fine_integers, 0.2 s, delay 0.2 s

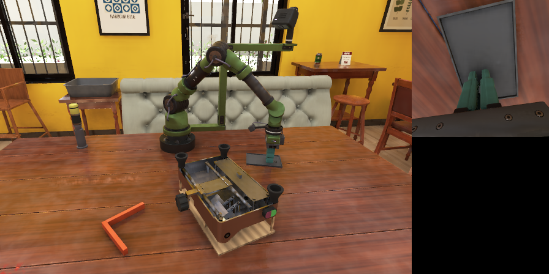R 203 385 16, 1 -1 -100, -96 29 -1, 9. Camera 1075 -6 535, -90 12 -42, 13 99 1
20343,38462,1641,-18763,25183,-113,866

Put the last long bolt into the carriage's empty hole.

20343,38460,2237,-18758,25181,-113,33
